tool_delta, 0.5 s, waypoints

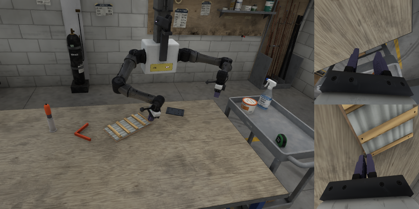R 12 907 1210, -27 96 11, -48 -23 85, 6. L 547 801 1448, 0 100 0, 45 0 89, 39. Base. Camera 969, 4 54 84, 100 -6 0

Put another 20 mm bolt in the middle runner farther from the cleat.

R629464509498533545499 L500500500 B500500500
